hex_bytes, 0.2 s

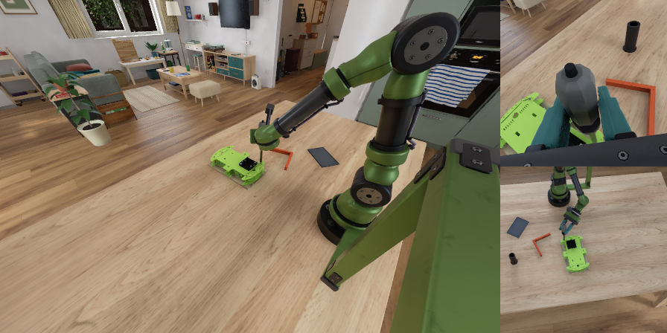R 48 358 581, 0 50 87, 100 -2 0, 36. Camera 553, 0 67 74, 100 0 0

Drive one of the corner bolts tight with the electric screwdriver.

8118047F7800800800FFF
